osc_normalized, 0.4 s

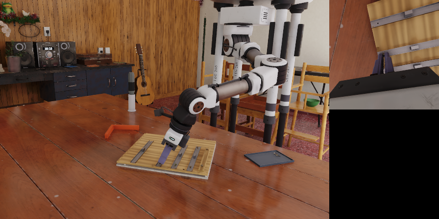R 850 45 40, 16 -37 -92, -92 -39 0, 6. Base. Camera 1497 557 439, -76 -60 -27, -62 78 2

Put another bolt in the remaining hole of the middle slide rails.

[0.002, 0.000, -0.017, 0.000, 0.000, 0.000, 0.91, 0.000, 0.000, 0.000]
